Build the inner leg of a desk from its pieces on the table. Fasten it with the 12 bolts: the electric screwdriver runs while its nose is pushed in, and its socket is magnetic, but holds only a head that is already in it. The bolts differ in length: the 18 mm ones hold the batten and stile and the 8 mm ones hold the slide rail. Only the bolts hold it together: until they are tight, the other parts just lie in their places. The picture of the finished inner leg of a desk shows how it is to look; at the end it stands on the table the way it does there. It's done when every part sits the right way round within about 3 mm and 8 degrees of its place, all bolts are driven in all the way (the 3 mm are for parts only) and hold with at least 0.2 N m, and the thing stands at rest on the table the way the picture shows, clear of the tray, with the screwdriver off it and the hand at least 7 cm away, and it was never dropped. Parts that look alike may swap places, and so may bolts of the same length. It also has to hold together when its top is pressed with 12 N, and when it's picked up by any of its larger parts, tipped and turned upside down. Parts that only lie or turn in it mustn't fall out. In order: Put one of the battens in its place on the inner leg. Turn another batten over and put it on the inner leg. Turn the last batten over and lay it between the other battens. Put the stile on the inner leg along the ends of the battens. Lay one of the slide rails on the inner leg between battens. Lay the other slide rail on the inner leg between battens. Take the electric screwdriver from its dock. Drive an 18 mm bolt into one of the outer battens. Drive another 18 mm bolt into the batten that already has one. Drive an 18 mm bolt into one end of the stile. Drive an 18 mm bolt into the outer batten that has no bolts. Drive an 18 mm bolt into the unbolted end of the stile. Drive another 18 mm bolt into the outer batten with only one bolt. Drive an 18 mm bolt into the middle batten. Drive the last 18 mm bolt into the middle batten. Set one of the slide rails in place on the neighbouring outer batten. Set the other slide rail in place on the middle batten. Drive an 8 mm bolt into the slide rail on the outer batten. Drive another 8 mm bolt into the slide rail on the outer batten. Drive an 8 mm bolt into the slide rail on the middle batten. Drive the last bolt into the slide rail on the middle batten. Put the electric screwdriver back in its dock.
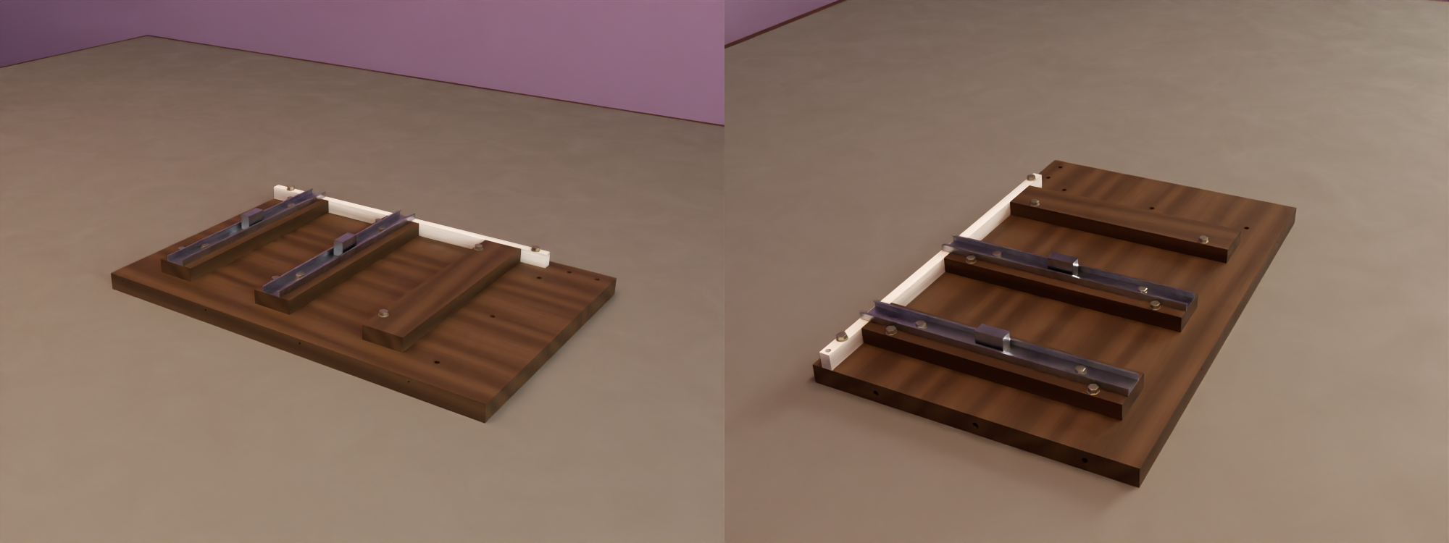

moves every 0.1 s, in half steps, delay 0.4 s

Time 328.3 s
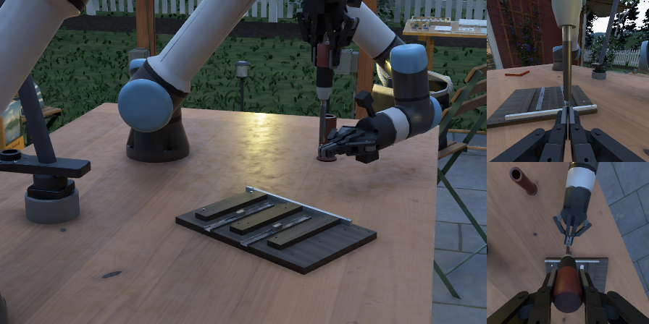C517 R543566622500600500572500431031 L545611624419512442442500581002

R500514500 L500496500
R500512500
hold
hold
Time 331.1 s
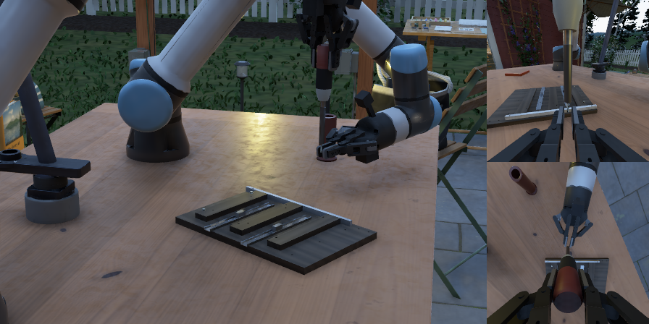C517 R543566622500600500572500431031 L545611624419512442442500581011

hold
hold
hold
hold
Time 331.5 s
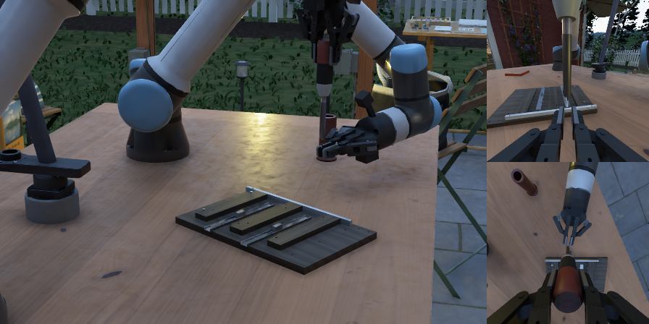C517 R543564622500600500572500431031 L545611624419512442442500581011

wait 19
R498496501 L503500503
R496496500 L509500507
R487496501 L518500516498500496500
R476500499 L528498529496502491496
R454510500 L539498551491504480500
R437522501 L544502566485506465500
R422530501 L542506578480510452504
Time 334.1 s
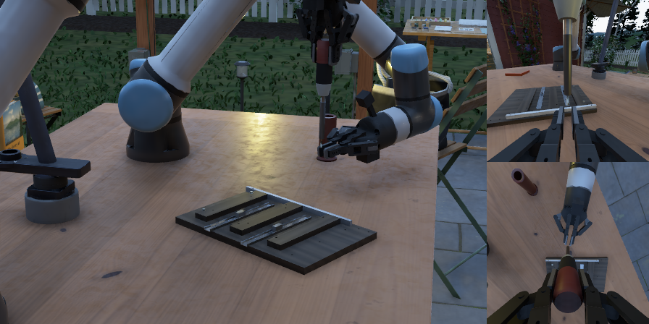C517 R543564622500600500572500431031 L546611624419512442442500581011

R417532499 L539508586478516444500
R417534499 L540508594478522438500
R425534497 L541508596478526438500
R442536497 L540510594480528439500
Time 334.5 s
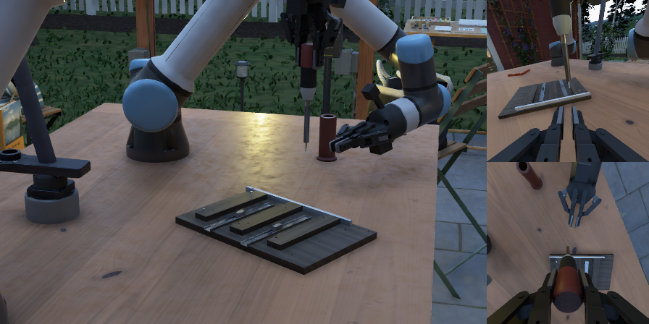C517 R534566622500600500572500431031 L554611635421521443445515582011

R458536498 L538510595480532439500
R477532501 L538508593483538440500
R489526500 L538506595486540441500
R497518499 L542506597486542443500
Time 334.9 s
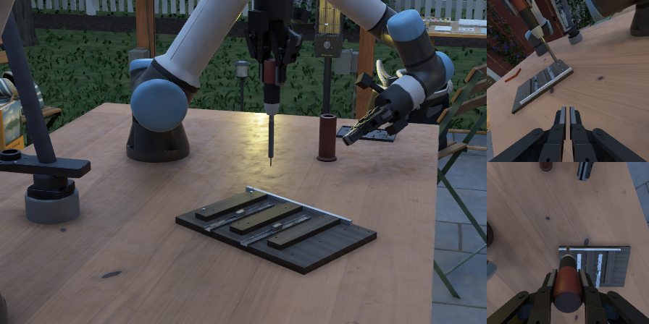C517 R516574622500600500572500431031 L562613655427544448471548582005

R500508500 L544508597490546446500
L545508600492550447500
L543508599496550450500
L543508599498552451500
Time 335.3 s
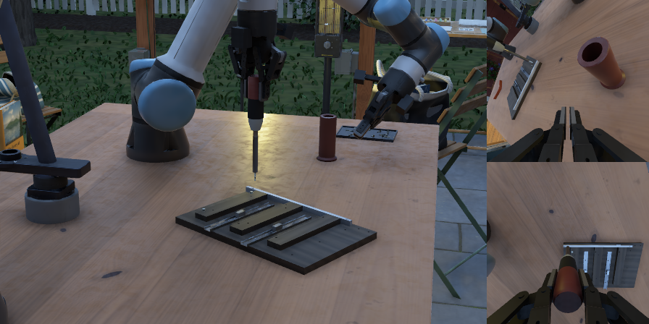C517 R510582622500600500572500431031 L571615675440568457517563576005

L544510598501554452500
L544510597504556455500
L544508598508558457500
L542508597511558460500
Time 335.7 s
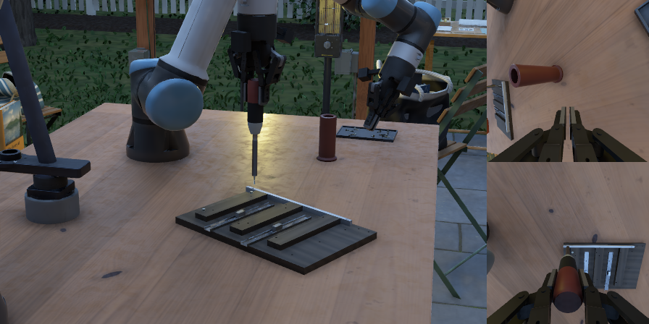C517 R510583622500600500572500431031 L580616697457585469563553557005

L539508590513556464500
L535514581514550468500
L527522563513540475500
L517530540511526485500
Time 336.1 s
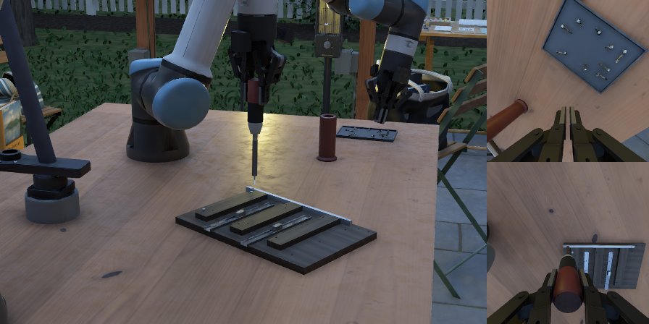C517 R510583622500600500572500431031 L590618719478596484594526523005

L510530519507514491500
L505522507503506497500
L501512502
L500506500
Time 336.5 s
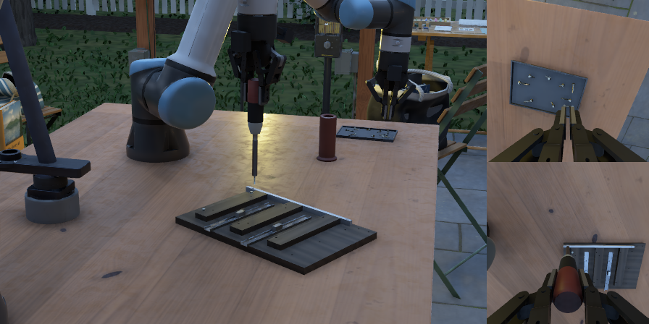C517 R510583622500600500572500431031 L597621736496600497599504489005

hold
hold
hold
hold
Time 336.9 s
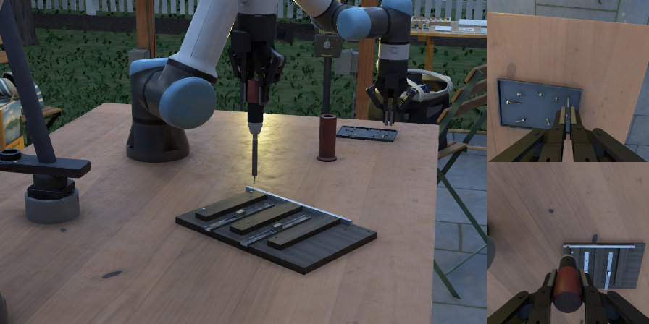C517 R510583622500600500572500431031 L598626739499600500599501483005

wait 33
R499500498 L499504498
R497500497 L499510498
R497502497 L499516498
R495502498 L499520498
R495504498 L499518498
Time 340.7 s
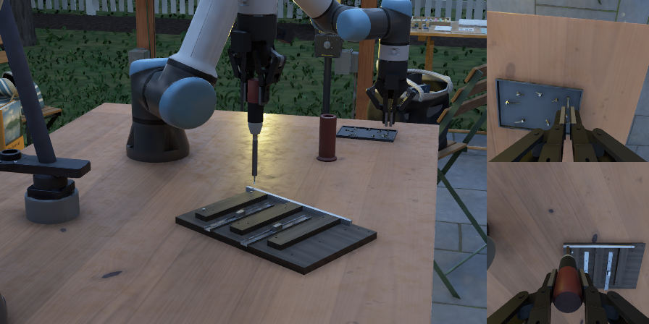C517 R510583622500600500572500431031 L598626738499600500599501483005

R497502499 L500514500
R500504500 L500510504
R501504502 L501504508
R500504500 L501500508
